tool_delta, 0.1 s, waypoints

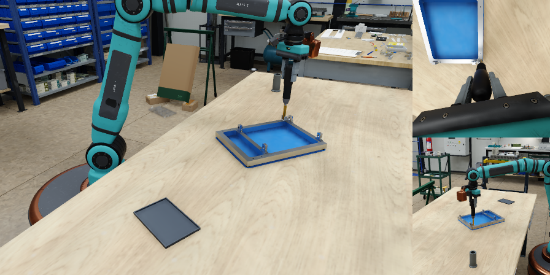R 310 320 1159, -1 100 -1, -59 0 81, 35. Base. Camera 518, 0 44 90, 100 0 0

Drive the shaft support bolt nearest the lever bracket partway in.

R500499481500500501465 B500500500
